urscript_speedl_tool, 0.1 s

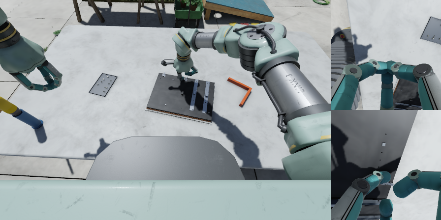R 93 567 549, 9 99 14, 51 -17 84, 10, tips 0 0 146, 17 10 108, -17 10 109. L -344 338 291, 0 100 0, -49 0 87, 0, tips 0 6 143, 3 -1 141, -5 0 141. Base. Head 0 59. Camera 1368, 0 86 52, 100 0 0

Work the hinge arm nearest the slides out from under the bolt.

speedl(in_tool([-0.006, -0.006, 0.013, 0.00, 0.00, 0.00]), a=5) # right
rq_move(237) # right
set_thumb([0.000, 0.000, 0.000]) # right
set_index([0.000, 0.000, 0.000]) # right
set_middle([0.000, 0.000, 0.000]) # right
speedl(in_tool([0.000, 0.000, 0.000, 0.00, 0.00, 0.00]), a=5) # left
rq_move(242) # left
set_thumb([0.000, 0.000, 0.000]) # left
set_index([0.000, 0.000, 0.000]) # left
set_middle([0.000, 0.000, 0.000]) # left
set_base([0.000, 0.000, 0.00])
set_head([0.00, 0.00])
